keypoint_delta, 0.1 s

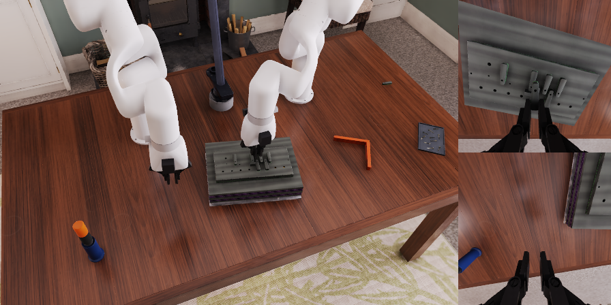R -162 899 655, -1 100 -1, 99 1 12, 16. L 95 942 792, 0 100 0, 94 0 35, 11. Camera 1861, 0 77 64, 100 -1 0

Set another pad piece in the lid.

R500500500500500500500500500 L463514477491500491510500505
